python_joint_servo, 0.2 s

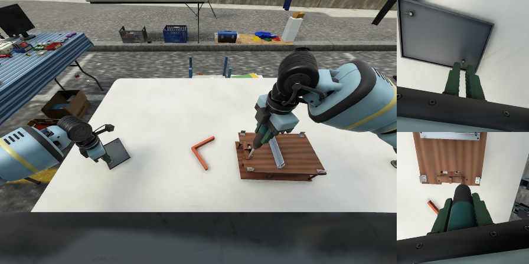R joints 95 45 -68 116 -96 105 -36, 435 -206 240, 0 -1 -100, -97 -23 0, 33. L joints 64 61 -60 96 68 -80 161, 455 403 40, 0 0 -100, -76 -65 0, 11. Torso joints 456. Base. Camera 159 0 605, 62 0 -78, 0 -100 0
right.servo_j([1.651, 0.786, -1.183, 2.021, -1.674, 1.833, -0.621])
right.gripper.move(0.033)
left.servo_j([1.110, 1.072, -1.040, 1.678, 1.184, -1.403, 2.815])
left.gripper.move(0.011)
torso.move(0.456)
base.move(0.000, 0.000, 0.000)

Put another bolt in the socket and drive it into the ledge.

right.servo_j([1.651, 0.786, -1.181, 2.021, -1.671, 1.833, -0.621])
right.gripper.move(0.000)
left.gripper.move(0.012)
